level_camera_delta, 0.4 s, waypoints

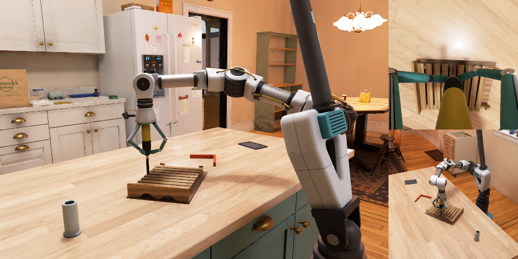R -184 343 1122, 1 100 1, 66 -1 75, 20, tips 0 -17 166, 16 7 166, -13 7 166. Base. Camera 446, 0 20 98, 100 1 0

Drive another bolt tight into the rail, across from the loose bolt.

R501502501500500499485t500520487i473483476m520491486 B500499500
